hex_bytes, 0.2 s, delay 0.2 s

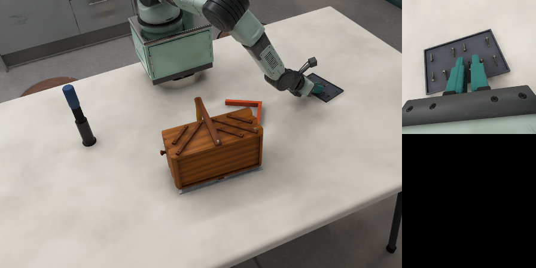R 356 899 1110, 72 57 40, 49 0 -87, 13. Camera 920, -5 70 71, 100 8 0

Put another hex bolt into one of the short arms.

8017F88027FD8117F9FF9
